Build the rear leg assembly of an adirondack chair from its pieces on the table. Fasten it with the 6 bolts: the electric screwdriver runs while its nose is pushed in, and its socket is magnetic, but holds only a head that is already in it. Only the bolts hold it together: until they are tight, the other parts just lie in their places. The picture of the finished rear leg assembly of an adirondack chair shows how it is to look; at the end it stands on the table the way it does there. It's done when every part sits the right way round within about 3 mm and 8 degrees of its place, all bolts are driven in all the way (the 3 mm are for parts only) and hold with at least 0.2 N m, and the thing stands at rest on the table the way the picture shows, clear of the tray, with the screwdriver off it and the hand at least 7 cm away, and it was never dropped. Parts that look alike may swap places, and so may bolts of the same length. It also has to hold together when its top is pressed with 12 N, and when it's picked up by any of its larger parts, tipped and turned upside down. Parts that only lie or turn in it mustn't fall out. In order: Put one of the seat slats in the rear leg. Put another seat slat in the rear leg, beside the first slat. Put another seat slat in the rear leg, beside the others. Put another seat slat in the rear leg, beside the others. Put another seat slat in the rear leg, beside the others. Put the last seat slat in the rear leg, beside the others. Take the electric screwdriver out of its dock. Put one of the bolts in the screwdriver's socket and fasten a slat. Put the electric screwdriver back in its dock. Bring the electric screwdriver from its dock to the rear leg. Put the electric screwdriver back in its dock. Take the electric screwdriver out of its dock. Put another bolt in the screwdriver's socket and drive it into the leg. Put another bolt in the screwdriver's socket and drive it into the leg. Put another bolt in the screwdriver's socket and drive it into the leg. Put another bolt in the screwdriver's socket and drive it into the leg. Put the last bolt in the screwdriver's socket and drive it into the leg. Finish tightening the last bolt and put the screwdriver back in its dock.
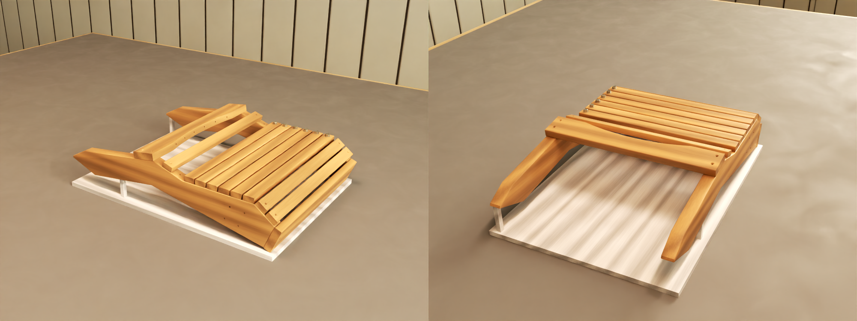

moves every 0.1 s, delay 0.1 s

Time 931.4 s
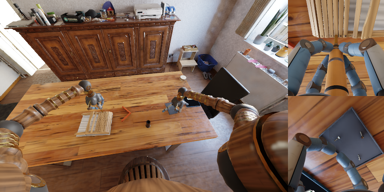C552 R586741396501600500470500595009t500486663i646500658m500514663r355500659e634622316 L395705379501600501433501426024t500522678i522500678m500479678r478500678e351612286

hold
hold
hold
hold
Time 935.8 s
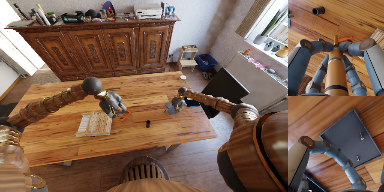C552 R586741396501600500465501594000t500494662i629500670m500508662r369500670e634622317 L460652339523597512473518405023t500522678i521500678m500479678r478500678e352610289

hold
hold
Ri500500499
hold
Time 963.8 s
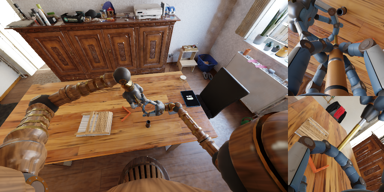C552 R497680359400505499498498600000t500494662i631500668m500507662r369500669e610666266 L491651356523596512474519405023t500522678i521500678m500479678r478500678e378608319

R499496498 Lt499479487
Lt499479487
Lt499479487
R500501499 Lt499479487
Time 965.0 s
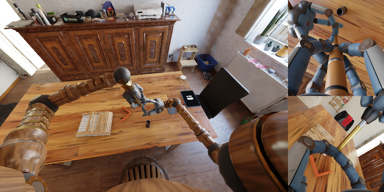C552 R497680359402506484484498599000t500493662i631500668m499507662r369500669e608665275 L491651356523596513474519405023t500522678i521500678m500479678r478500678e378608319

R500503499 Lt499479487
R500504500500496500500 Lt499479487
R500502501499489499500 Lt499479487
R499499501499487499500 Lt499479487
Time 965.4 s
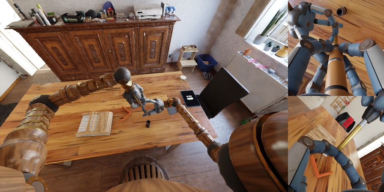C552 R497681359402506479479498598000t500493663i631500668m500507662r369500669e608665278 L491652356523596513474519405023t500522678i521500678m500479678r478500678e378608319

R498496500500493500500 Lt499479487
R498495498 Lt499479487i473501483
Lt499479487
R500498497 Lt499479487
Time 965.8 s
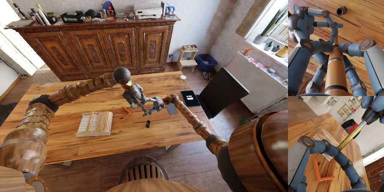C552 R497680359405506470470499595000t500493663i631500668m499507663r369500669e608662286 L491651356523596513474519405023t500522678i521500678m500479678r478500678e378608319

R501501498 Lt499479487
R501504500500497500500 Lt499479487
R500503501500491499500 Lt499479487
R499500501499486499500 Lt499479487
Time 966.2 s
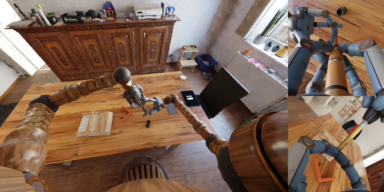C552 R497681359406506467466499594000t500493663i631500668m500508663r369500669e608662288 L491652356523596513474519405023t500522678i521500678m500479678r478500678e378608319

R498497500499490500500 Lt499479487
R498495499 Lt499479487
Lt499479487
Lt499479487i473500483
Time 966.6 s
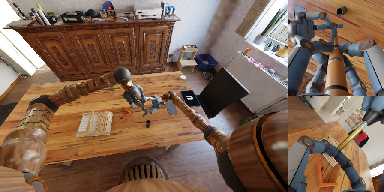C553 R497680359411506456456500590000t500493663i631500668m499508663r369500669e607658298 L491651355523596513474519405023t500522678i521500678m500479678r478500678e378608318

R500501498 Lt499479487
R500503500500499500500 Lt499479487
R499503501500492500500 Lt499479487
R499500501500486499500e491481542 Lt499479487
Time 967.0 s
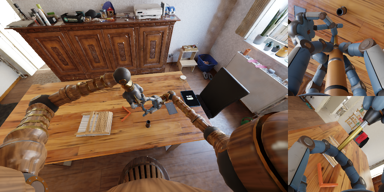C552 R497681359413506451451500587000t500493663i631500668m500508663r369500669e605657302 L491652356523596513474519405023t500522678i521500678m500479678r478500678e378608319

R498497500500489499500 Lt499480487
R498495498 Lt499479487
R499495496 Lt499480488
Lt499479488
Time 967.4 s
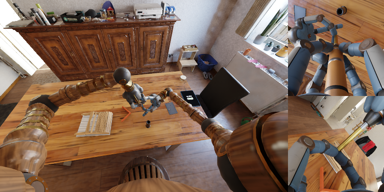C553 R497680359418507443443501582000t500493663i631500668m500508663r369500669e604653309 L491652355523596513474519405023t500522678i521500678m500479678r478500678e378608318

R500500498 Lt499479488
R500503500500499500500 Lt499479487
R499503501499492500500 Lt499479487
R499501501499486500500 Lt499479487
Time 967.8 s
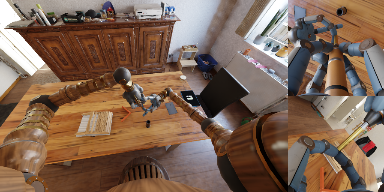C552 R497680359419506441441501581000t500493663i631500668m500508663r369500669e604653310 L491652356523596513474519405023t500522678i521500678m500479678r478500678e378608319

R498497500500490500500 Lt499479487
R497495498500496499500 Lt499479487
Lt499479487
Lt499479487
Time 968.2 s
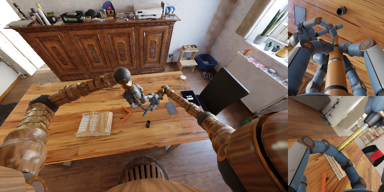C553 R497680358427506432432502573000t500493663i631500668m499508663r369500669e599649318 L491651355523596513474519405023t500522678i521500678m500479678r478500678e378608318

R501501499 Lt499479487
R501504500500499500500 Lt499479487
R500503500500492500500e485488523 Lt499479488
R498500500500486500500 Lt499479488
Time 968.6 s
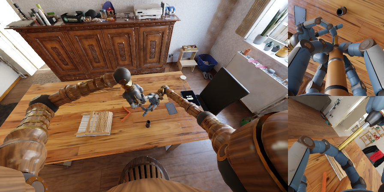C552 R497681359429506430430502571000t500493663i631500668m500508663r369500669e598648320 L491652356523596513474519405023t500522678i521500678m500479678r478500678e378608319

R497497500500490500500 Lt499479487
R497494499500496500500 Lt499479487
Lt499479487
Lt499479487
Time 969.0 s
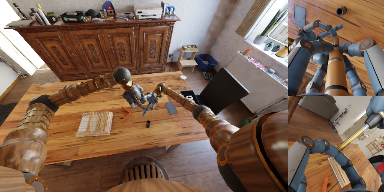C553 R497680359438506422422502562000t500493663i631500668m499508663r369500669e593644328 L491651355523596513474519405023t500522678i521500678m500479678r478500678e378608318

R501500499 Lt499479488
R501503500 Lt499479488
R500506500499500501500 Lt499479488
R500508499498500502500 Lt499479487
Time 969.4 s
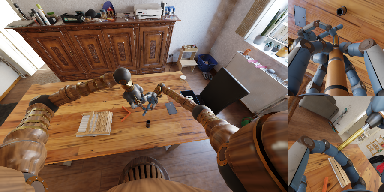C552 R497681359438505422422501562000t500492663i631500668m500508663r369500669e591644328 L491652356523596513474519405023t500522678i521500678m500479678r478500678e378608319

R500510498498500502500 Lt499479487
R500511498499500503500 Lt499479487
R499506498 Lt499479487
R500502498 Lt499479487
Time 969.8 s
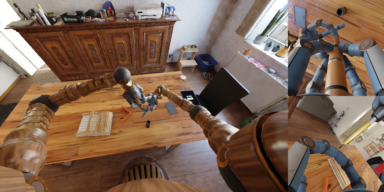C552 R497685359438501422422500562000t500493662i631500668m500507662r369500669e588645328 L491652355523596513474519405023t500522678i521500678m500479678r478500678e378608319

Lt499479487
R500499498 Lt499479487
Lt499479487
Lt499479487
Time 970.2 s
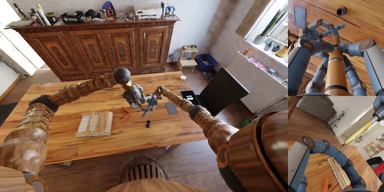C552 R497685359438501422422500562000t500493662i631500668m500507662r369500669e587645328 L491652355523596512474519405023t500522678i521500678m500479678r478500678e378608319

Lt499479487
Lt499479487
Lt499479487
Lt499479487
Lt499479487
Lt499479487
Lt499479487
Lt499479487
Lt499479487
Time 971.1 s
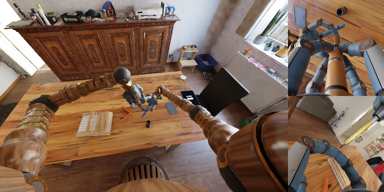C552 R497685359438501422422500562000t500493662i631500668m500507662r369500669e588645328 L491652355523596512474519405023t500522678i521500678m500479678r478500678e378608319

Lt499479487
Lt499479487r529500481
Lt499479487
Lt499479488
Lt499479488
